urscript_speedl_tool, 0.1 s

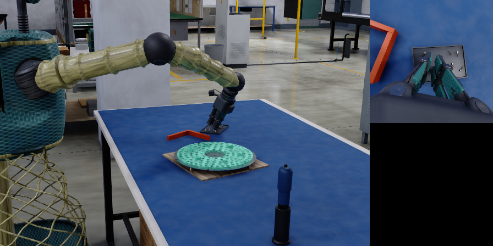R 133 604 2120, -36 88 31, 66 0 75, 10. Base. Camera 646, 0 27 96, 100 0 0

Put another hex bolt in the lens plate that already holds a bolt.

speedl(in_tool([-0.009, 0.001, 0.021, 0.00, 0.00, 0.00]), a=5)
rq_move(231)
set_base([0.000, 0.000, 0.00])
